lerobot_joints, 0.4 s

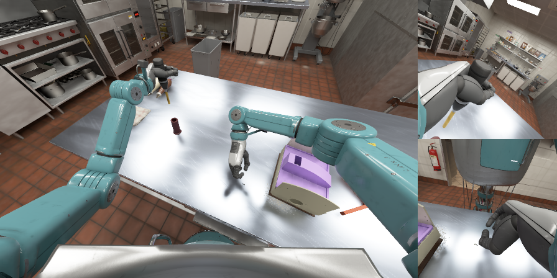R joints 75 17 -94 67 113 -101 -82, 369 -134 98, -31 -40 -86, -79 61 0, 2, tips 18 34 106, 18 60 108, 6 44 74. L joints 43 13 -13 90 27 -43 74, 696 144 334, 53 -81 -25, -84 -54 -4, 0, tips 15 -43 122, 21 -47 125, 5 -42 122. Torso joints 318. Base. Head 1 52. Camera 140 1 607, 62 1 -79, 1 -100 0
{"right_j1.pos": 75.2, "right_j2.pos": 17.3, "right_j3.pos": -93.5, "right_j4.pos": 66.7, "right_j5.pos": 112.6, "right_j6.pos": -100.5, "right_j7.pos": -81.8, "right_grip.pos": 3, "right_thumb_x.pos": 17.7, "right_thumb_y.pos": 34.1, "right_thumb_z.pos": 106.4, "right_index_x.pos": 18.1, "right_index_y.pos": 59.6, "right_index_z.pos": 107.8, "right_middle_x.pos": 6.4, "right_middle_y.pos": 43.6, "right_middle_z.pos": 74.0, "left_j1.pos": 43.1, "left_j2.pos": 13.1, "left_j3.pos": -12.9, "left_j4.pos": 90.2, "left_j5.pos": 27.3, "left_j6.pos": -42.8, "left_j7.pos": 74.3, "left_grip.pos": 0, "left_thumb_x.pos": 14.8, "left_thumb_y.pos": -42.9, "left_thumb_z.pos": 121.8, "left_index_x.pos": 21.2, "left_index_y.pos": -47.5, "left_index_z.pos": 124.7, "left_middle_x.pos": 4.6, "left_middle_y.pos": -41.7, "left_middle_z.pos": 122.4, "t1.pos": 318.2, "forward.pos": 0.0, "left.pos": 0.0, "turn_left.pos": 0.0, "pan.pos": 0.6, "tilt.pos": 52.0}

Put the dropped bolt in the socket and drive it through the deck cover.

{"right_j1.pos": 69.3, "right_j2.pos": 10.1, "right_j3.pos": -94.7, "right_j4.pos": 51.1, "right_j5.pos": 107.6, "right_j6.pos": -98.3, "right_j7.pos": -91.3, "right_grip.pos": 2, "right_thumb_x.pos": 17.7, "right_thumb_y.pos": 34.9, "right_thumb_z.pos": 106.9, "right_index_x.pos": 18.1, "right_index_y.pos": 59.2, "right_index_z.pos": 107.9, "right_middle_x.pos": 6.3, "right_middle_y.pos": 43.8, "right_middle_z.pos": 73.4, "left_j1.pos": 43.3, "left_j2.pos": 13.2, "left_j3.pos": -12.9, "left_j4.pos": 90.3, "left_j5.pos": 27.2, "left_j6.pos": -43.3, "left_j7.pos": 74.4, "left_grip.pos": 0, "left_thumb_x.pos": 22.7, "left_thumb_y.pos": -75.1, "left_thumb_z.pos": 103.8, "left_index_x.pos": 17.3, "left_index_y.pos": -16.6, "left_index_z.pos": 104.7, "left_middle_x.pos": 5.2, "left_middle_y.pos": -33.4, "left_middle_z.pos": 117.1, "t1.pos": 318.3, "forward.pos": 0.0, "left.pos": 0.0, "turn_left.pos": 0.0, "pan.pos": 0.7, "tilt.pos": 52.0}
